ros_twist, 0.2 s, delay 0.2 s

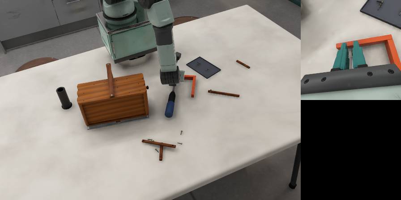R 294 114 32, -63 41 -65, 55 84 0, 14. Camera 1240 -337 920, -67 22 -70, 39 92 -8

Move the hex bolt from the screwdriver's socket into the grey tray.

twist: {linear: {x: 0.000, y: 0.000, z: -0.009}, angular: {x: 0.00, y: 0.00, z: 0.00}}
gripper: {position: 0.014}
